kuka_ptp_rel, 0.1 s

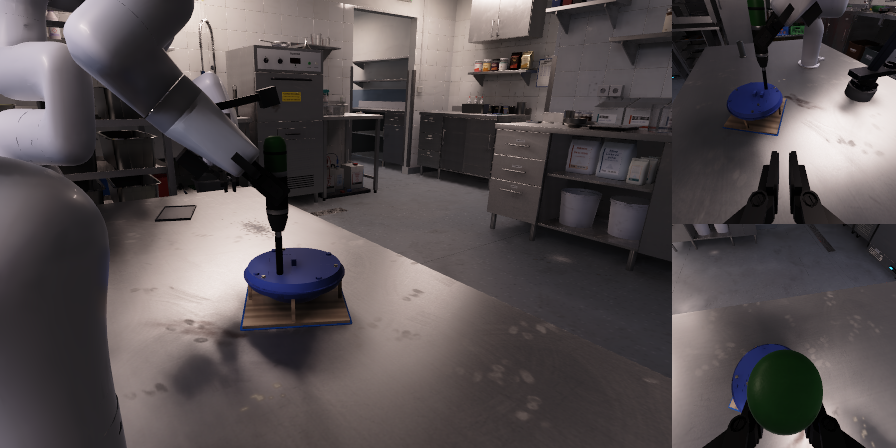R joints 42 -19 20 147 -53 50 -71, 349 -44 217, 71 -15 -69, -21 -98 0, 33. L joints -43 7 27 133 45 86 -146, 394 247 170, -26 -84 -47, -95 30 0, 10. Camera 101 -587 343, 54 79 -30, 83 -56 1

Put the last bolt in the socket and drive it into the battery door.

R: PTP_REL {A1 0.07, A2 -0.52, A3 -0.33, A4 0.17, A5 0.10, A6 -0.41, A7 -0.80}
R: GRIP(0.0)
